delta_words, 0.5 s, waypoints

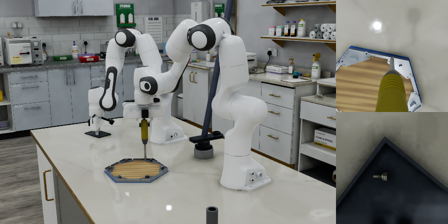R -449 689 2383, 0 100 0, -8 0 -100, 11. L -125 510 1893, 0 100 1, 98 0 18, 34. Camera 707, 0 23 97, 100 2 0

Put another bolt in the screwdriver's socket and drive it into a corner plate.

R up 2 L right 1 down 3 near 1 tipaway 0 close 7
